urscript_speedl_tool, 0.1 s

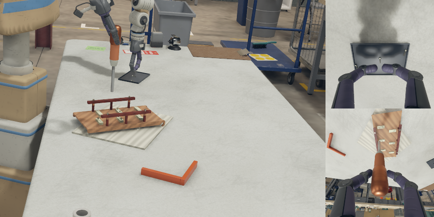R -114 420 1671, 41 90 15, -33 0 94, 29, tips 0 -23 145, 0 22 145. L -57 708 2266, 0 100 1, 28 0 96, 8, tips 0 13 130, 0 -12 131. Base. Camera 739, 3 36 93, 100 -9 0

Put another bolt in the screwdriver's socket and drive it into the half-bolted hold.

speedl(in_tool([0.000, 0.000, 0.000, 0.00, 0.00, 0.00]), a=5) # right
rq_move(227) # right
set_thumb([0.000, 0.000, 0.000]) # right
set_index([0.000, 0.000, 0.000]) # right
speedl(in_tool([0.000, 0.001, 0.033, 0.00, 0.00, 0.00]), a=5) # left
rq_move(237) # left
set_thumb([0.000, 0.000, 0.000]) # left
set_index([0.000, 0.000, 0.000]) # left
set_base([0.000, 0.000, 0.00])
